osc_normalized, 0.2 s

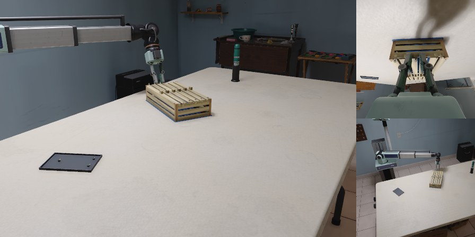R 483 788 83, 37 -20 -91, 49 87 1, 19. Base. Camera 1403 -390 449, -53 77 -35, 82 57 -1

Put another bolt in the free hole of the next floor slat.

[0.000, 0.000, 0.000, 0.000, 0.000, 0.000, 0.56, 0.000, 0.000, 0.000]
